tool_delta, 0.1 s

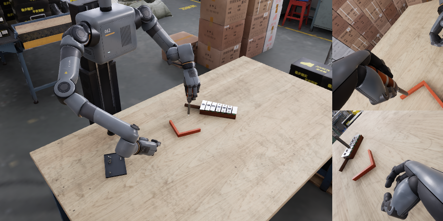R -87 924 1010, -7 44 89, 90 41 -13, 3, tips 17 33 108, 25 60 109, 6 44 75, -13 41 66. L 111 767 1164, 0 100 -1, -32 0 95, 21, tips 17 -24 123, 25 -61 124, 6 -63 125, -14 -42 56. Base. Camera 991, 0 59 81, 100 1 0

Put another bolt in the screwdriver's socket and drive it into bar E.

R480473495505473489500t500500500i500500500m500500499r500500500 L457521502500499493486t504466487i499514495m500518491r500500500 B500500500
